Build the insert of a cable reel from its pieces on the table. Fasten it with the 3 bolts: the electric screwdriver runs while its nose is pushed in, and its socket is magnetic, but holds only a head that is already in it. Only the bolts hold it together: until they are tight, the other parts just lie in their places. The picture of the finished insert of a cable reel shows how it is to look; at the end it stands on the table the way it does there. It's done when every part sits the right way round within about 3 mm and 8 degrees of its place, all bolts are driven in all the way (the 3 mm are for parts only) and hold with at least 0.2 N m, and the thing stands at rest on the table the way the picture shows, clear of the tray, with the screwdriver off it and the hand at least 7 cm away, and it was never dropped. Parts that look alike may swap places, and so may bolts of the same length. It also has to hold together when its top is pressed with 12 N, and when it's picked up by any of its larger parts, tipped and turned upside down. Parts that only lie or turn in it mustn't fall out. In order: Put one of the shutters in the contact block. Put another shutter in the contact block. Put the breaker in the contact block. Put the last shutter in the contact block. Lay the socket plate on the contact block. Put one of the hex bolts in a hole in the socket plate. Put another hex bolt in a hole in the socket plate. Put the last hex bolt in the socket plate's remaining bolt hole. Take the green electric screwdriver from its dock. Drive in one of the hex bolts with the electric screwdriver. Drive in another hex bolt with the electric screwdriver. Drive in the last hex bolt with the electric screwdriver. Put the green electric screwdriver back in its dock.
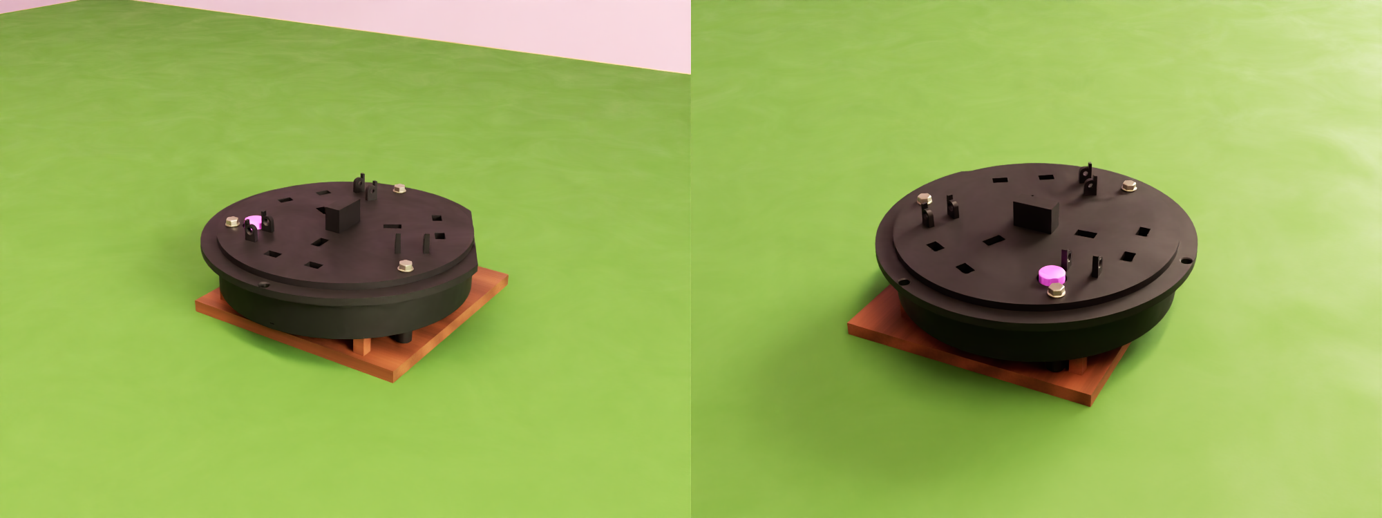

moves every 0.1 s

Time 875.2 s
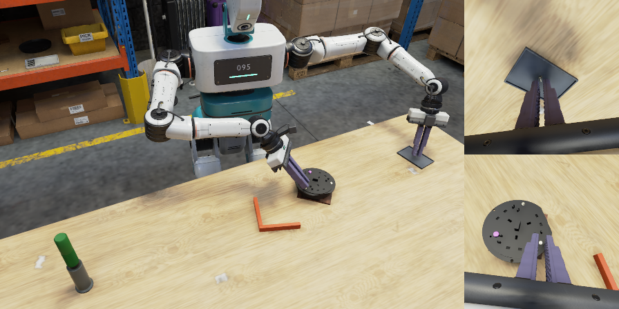C541 R561717462562576480472498404012e446658467 L678730512492595470597500475007e639647590

R494492502 L500508497
R496495501 L500504498
hold
hold
L500501500500500500492
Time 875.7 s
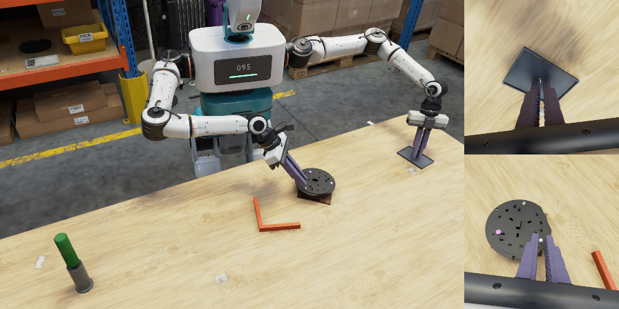C541 R560715462562576480472498404012e444657467 L678731511492595470597500474007e639647589

hold
hold
hold
hold
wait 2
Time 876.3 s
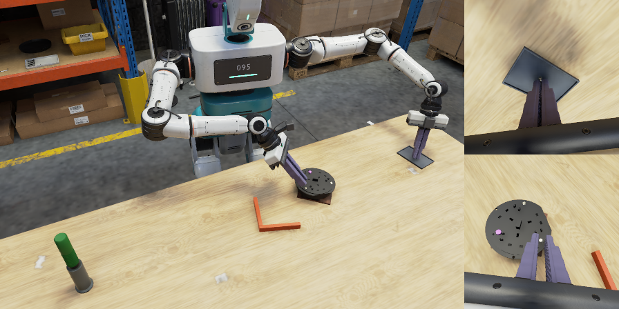C541 R560715462562576480472498404012e444657467 L678731511492595470597500474002e639647588

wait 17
R500499500 L500500500
R500496500 L501497500
R501491500 L501492500
R501484500 L501480499
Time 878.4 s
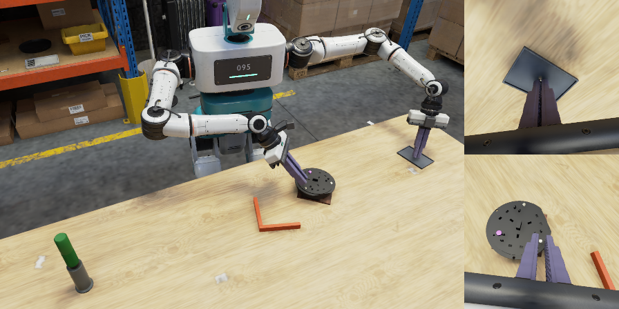C541 R560713462562576480472498404012e444656466 L678730511492595470597500474002e639647589

R500478500 L501471498
R499475500 L501471500
R500476500 L500476500
R500482500 L499486500
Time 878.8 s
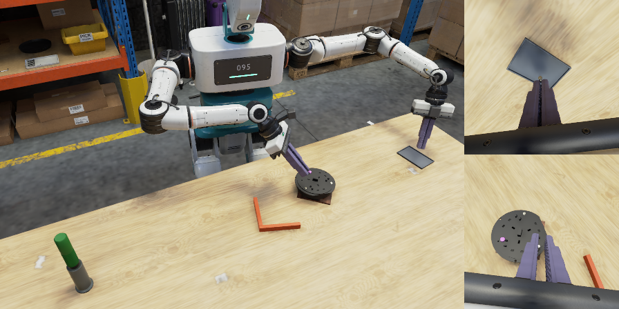C541 R560703462562576480472498404012e443650466 L679718511492595470597500474002e638646590

R500490500 L499495500
R500496500
hold
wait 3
B500500501
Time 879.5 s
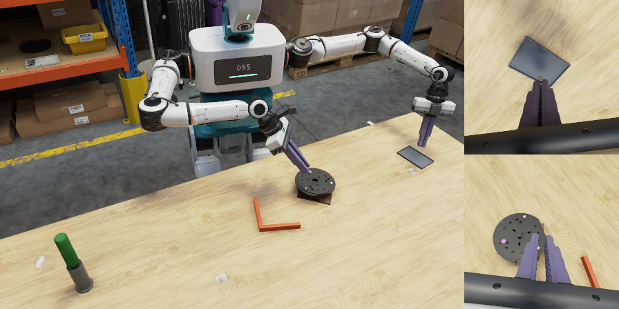C541 R560700462562576480472498404012e443649466 L678717511492595470597500474002e638646591

R503500502500499500500 L502500504 B500500510
R509500505500498500500 L505500515500498500500 B500500524
R517500510500496500500 L508500529500495500500 B500500540
R521500514499494500500 L509500537499494500500 B500500553
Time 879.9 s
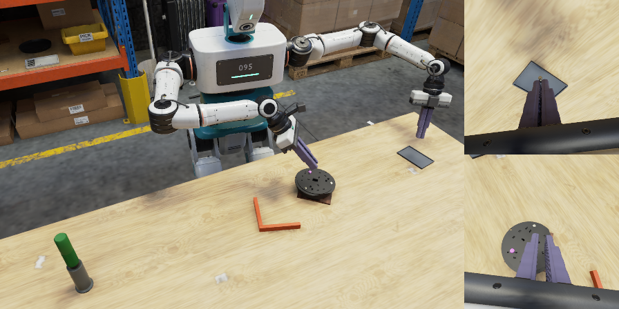C541 R571700468564576487482498402012e454649463 L684717529496595469599500484002e635644604

R520500515499494500500 L507500538499494501500e489494522 B500500563
R515500514500495500500 L503500532500495501500 B500500568
R510500511500497500500 L500500522501497500500 B500500568
R505500505500498500500 L499500511 B500500565
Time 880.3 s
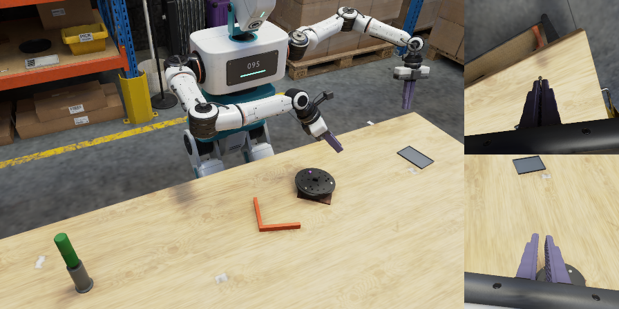C541 R595700491565576505510498401012e483649457 L688717580504595469599500512002e619641637

R500499498500500500500 L500500499 B500500558
R495499493500502500500 L501500488500502500500 B500500547
R491500487500504500500 L503500476500504500500 B500500532
R487500481500505500500 L506500466501505500500 B500500516
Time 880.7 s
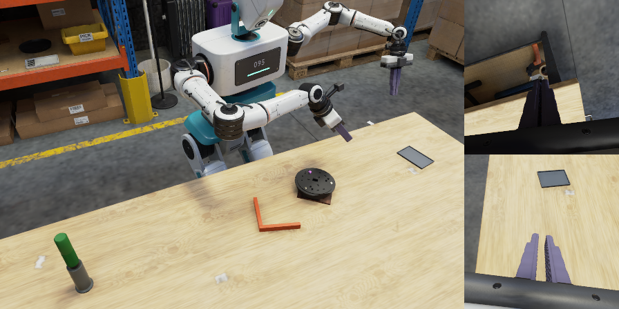C541 R604700503564576512522498402012e498648455 L685717603508595469597500524002e610642651

R485501478500506500500 L507500461501506500500
R487501479500506500500 L506500464500505500500
R491500487500504500500 L504500475500503500500
R495500495 L502500488
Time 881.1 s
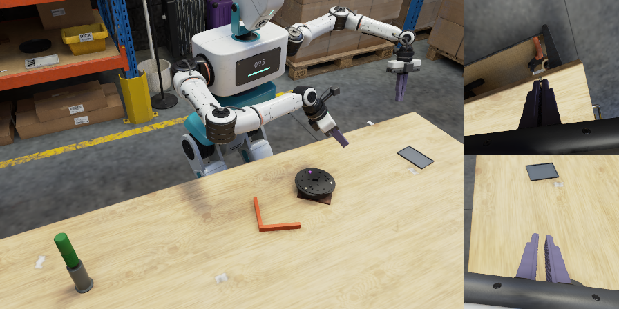C541 R599700496565576508515498401012e492648451 L687717590505595470599500517002e617645645

R499500498 L501500496499501500500
R500500499
L500500499
hold
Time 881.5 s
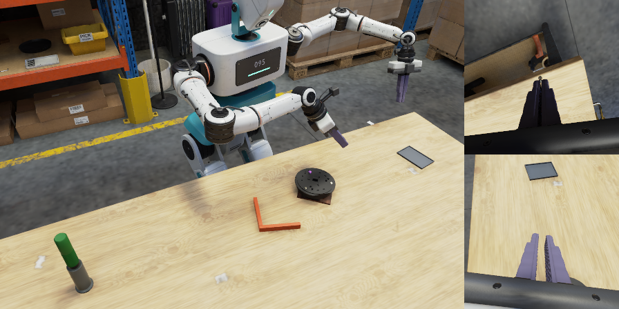C541 R599700495565576507515497401012e491648451 L687717588505595469599501516002e617645644

hold
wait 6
R497497500501500500500 L497499497500504500500
R494491501503499499500 L493499493501510499500
R489484501507498498500 L486497486501520497500
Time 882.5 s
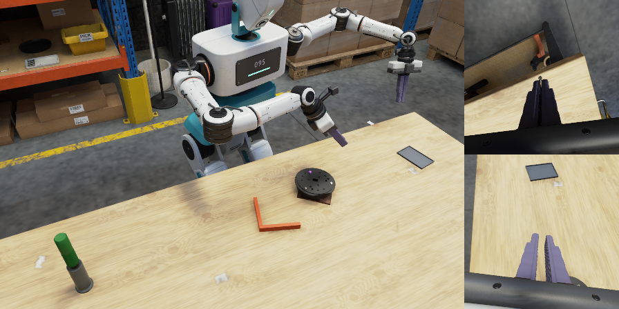C541 R598698496565575509515499401012e489648451 L685717587503595469600500509002e618645644

R484479501510498498500 L478496479501531496500
R484478503511498498500 L472495472501540496500
R488482505510497498500 L467495467500546496500
R495492505507497499500 L465495466498548496500
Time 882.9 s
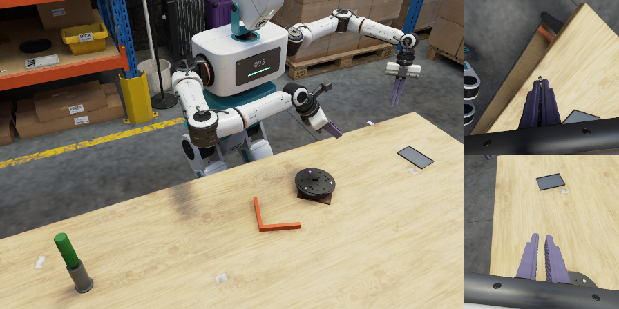C541 R591690497567571523519514403012e480649447 L673715576492595471588493454002e620647642

R502500504504499500500 L465495467497549496500
R506505503502500500500 L466495467495549496500
R506506503 L467495466493548497500
R504504501 L467493466491548497500
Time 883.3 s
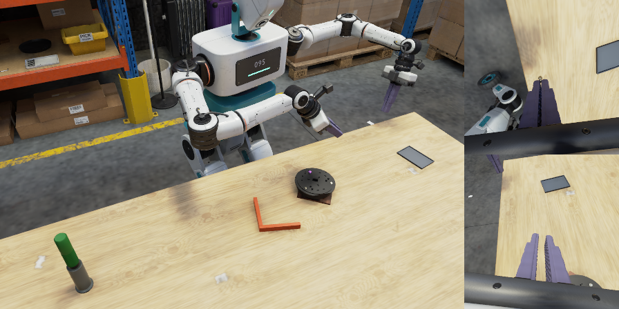C541 R593691498567570526520517404012e481650448 L658712561478595476533484407002e624649635

L467493466490548498500
L467493466488548499500
L467494466486548499500e512506475
L467494467485547499500
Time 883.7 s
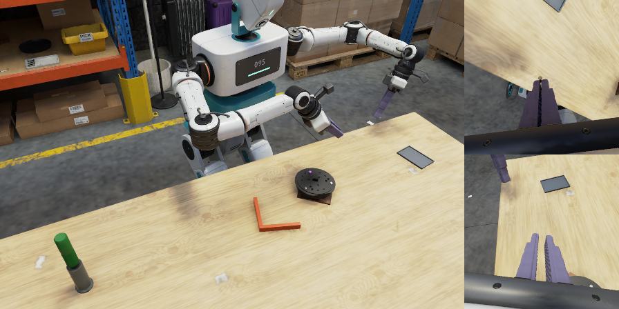C541 R593691498567570526520517403012e481651448 L644709547465592481463467413002e629653625

L466493467484546500500
L466493466482545501500
L467493466480545501500
L467493466478544502500
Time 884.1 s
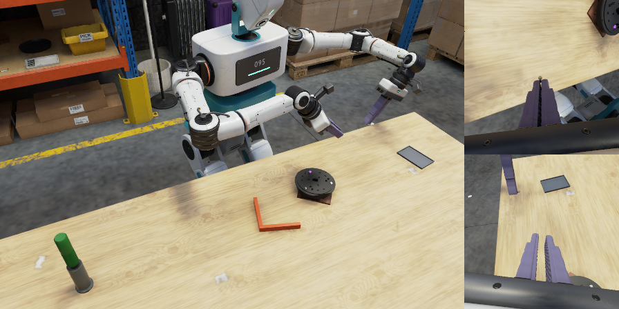C541 R593691498567570526520517403012e481650448 L628706532452587486419451468002e633657611

L466493466477543503500
L465492466476543503500e503508465
L465492468474542503500
L466492468473541504500
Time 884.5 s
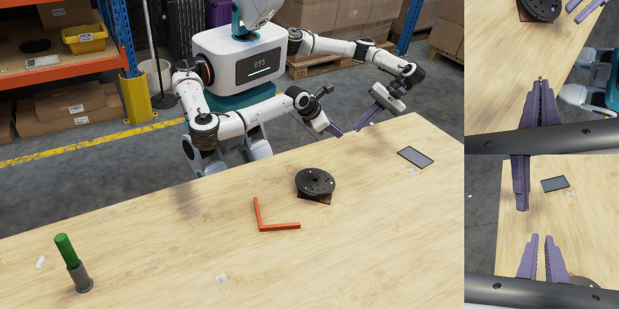C541 R593691498567570526520517403012e481651448 L615703519442581491421447533002e635661595

L467494468472540505500
L468495470472536505500
L472495473474532505500
L479495478480524504500
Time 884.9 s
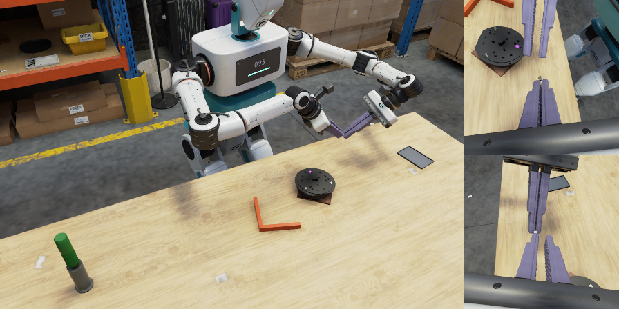C541 R593691498567570526520517403012e481650448 L599700504431572496466472590002e632667579

L486497485487515503500
L493498492493507501500
hold
L500500500499501500500
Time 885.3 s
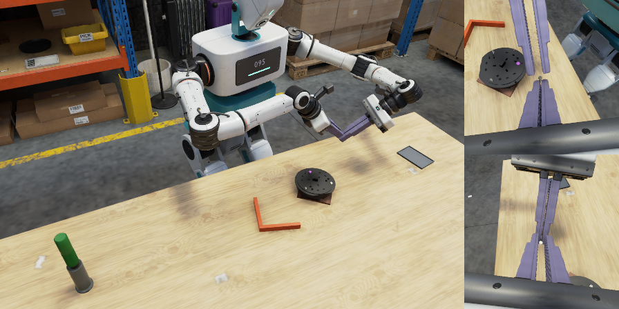C541 R593691498567570526520517403012e481651448 L595699500429570497480483597002e630668574

hold
L500500500
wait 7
R501501500
R502504502499500500500
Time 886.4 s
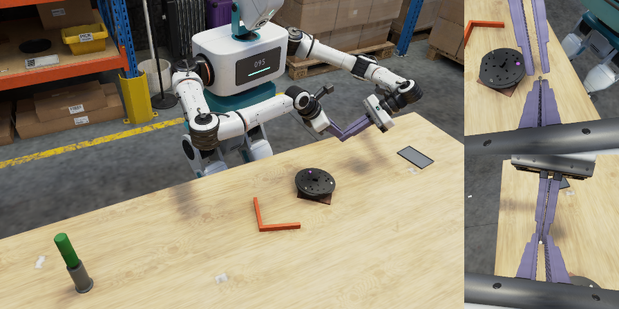C541 R593691498567570526520517403012e481651448 L595699500428570498481484597002e630668574

R504506503
R505507503
R505505501
hold
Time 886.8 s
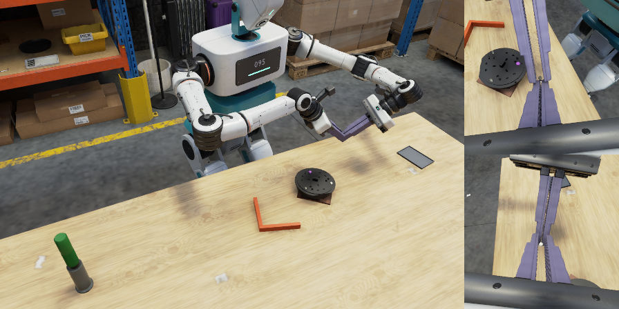C541 R595694499567570525520516403012e483652449 L595699500428570498481484597002e630668574

hold
R500500500500500500488
hold
hold
hold
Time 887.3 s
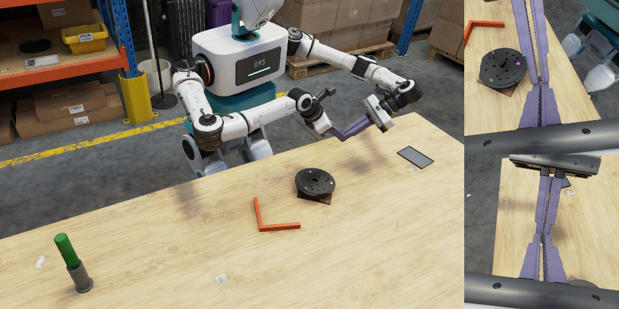C541 R595694499567570526520517403006e483652449 L595699500428570497481484597002e630668574

hold
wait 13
L500500500500500500514
L500500500500500500507
hold
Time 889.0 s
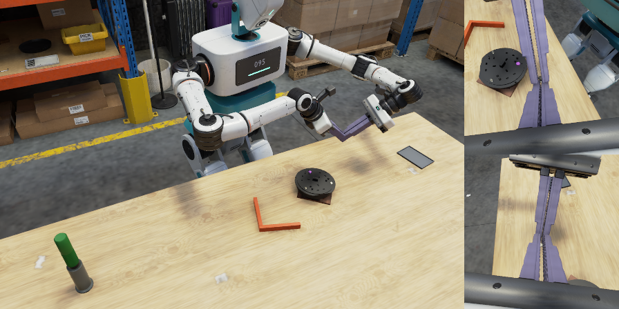C541 R595694499567570525520516403006e483652449 L595699500428570497481484597011e630668574

hold
R499500500 L501500500
R498499500 L504499500
R497499499501502501500 L508497501
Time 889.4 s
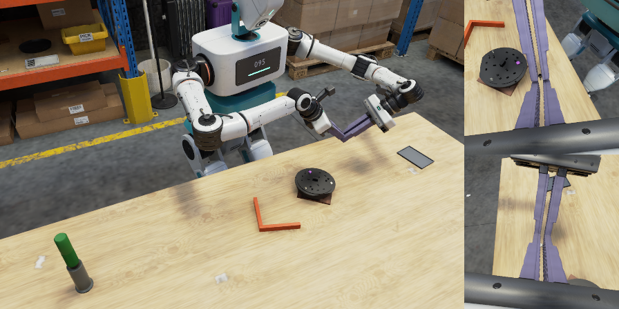C541 R595694499567570525519517403006e483652448 L596699500428570498481484597007e630668574

R496499499505505503500 L512494502
R495499498511511506500 L516493502
R493501497519519511500 L517493502
R492504496525525515500 L515494502
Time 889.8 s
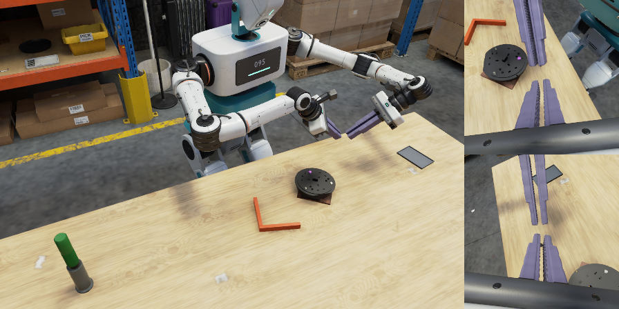C541 R593693498565572526500534406006e482652448 L602696501428570497481484597007e631665573

R492506496529529518500 L511496502e502491499
R492507496530532519500 L506498501
R492507496530534520500 L503499500
R492507496529535521500e501498500
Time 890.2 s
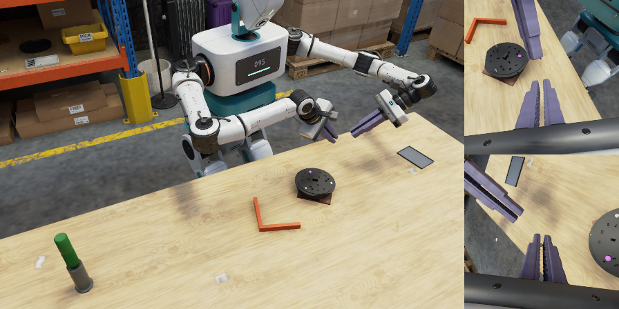C541 R589697496556577531442563449006e481654448 L606695501428570497481484597007e631663573

R492507497528535522500
R492506496527535522500
R492506496526536523500 L500499500
R492507496525536523500
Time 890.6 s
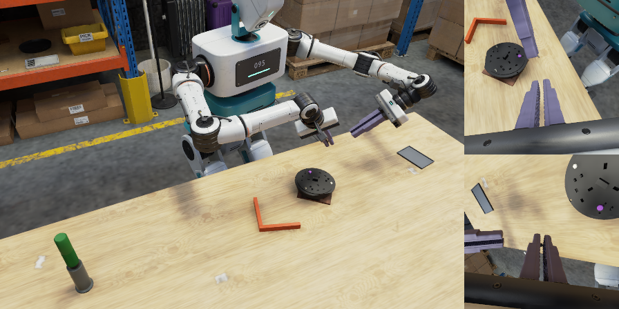C541 R585700495547581535412545514006e482653448 L606695501428570497481484597007e631664573

R492506496523537523500
R491506495522537524500
R491505495521538525500
R492506495520537525500
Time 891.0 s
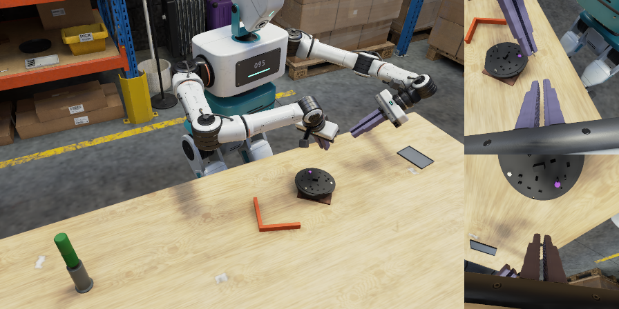C541 R581702493538584539429500570006e483651448 L606695501428570498481484597007e631664573

R493507496518536524500e503492501
R493506496517536524500
R492506496516537525500
R492507496515539526500
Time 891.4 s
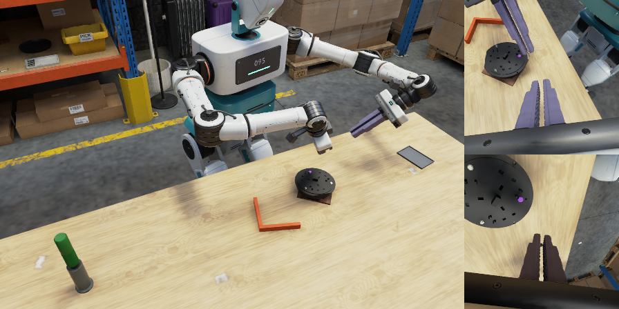C541 R578705491529586542483461590006e484649449 L606695501428570498481484597007e631663573

R492506495514540527500
R491506496513539527500
R490506495512539528500
R491506495511540528500
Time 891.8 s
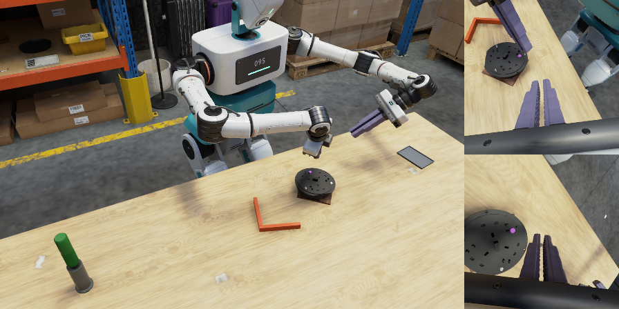C541 R574708489519587545553452570006e486646449 L606695501428570497481484597007e631663573

R491505496510540528500e506489503
R491506496508539529500
R492506495507539529500
R493507496506536526500
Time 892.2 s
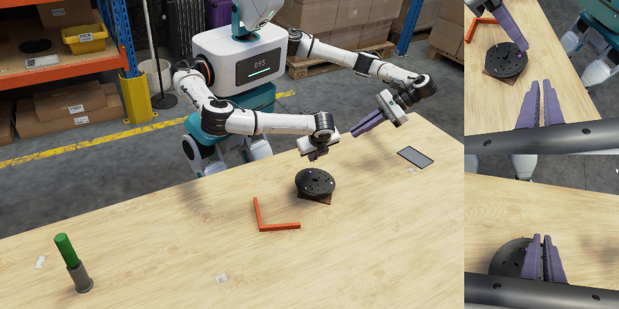C541 R570710487509587548596480518006e489642451 L606695501428570497481484597007e631663573

R494509496504529522500
R496511498502521516500
R498513499501512509500
R499512499501505504500
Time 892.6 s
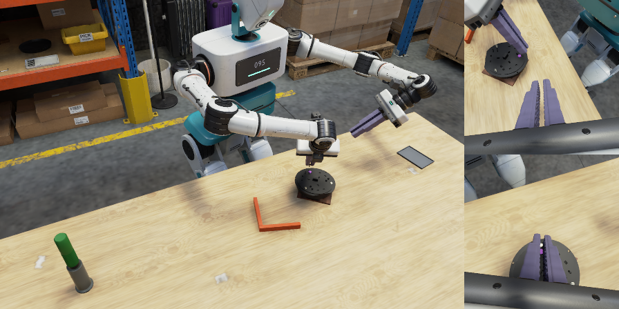C541 R569715487505587550600500491006e492642452 L606695501428570497481484597007e631663573

R500509500
R500506500
hold
hold
